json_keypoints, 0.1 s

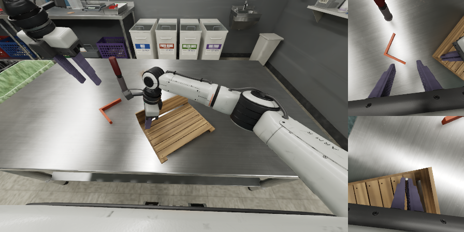R 465 141 37, -7 25 -97, 96 27 -1, 6. L 514 329 255, 20 -4 -98, -17 -98 1, 56. Base. Head 2 51. Camera 146 2 506, 63 2 -78, 3 -100 0
{"right": {"points": [474.2, 111.3, 153.0, 453.0, 137.3, 37.1, 477.9, 144.2, 36.9]}, "left": {"points": [489.7, 334.3, 372.5, 507.3, 291.7, 255.3, 520.6, 366.6, 254.8]}, "base": [0.0, 0.0, 0.000], "head": [0.029, 0.888]}

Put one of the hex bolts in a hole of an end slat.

{"right": {"points": [475.4, 111.2, 152.7, 457.2, 138.1, 36.7, 476.4, 143.4, 36.7]}, "head": [0.028, 0.888]}
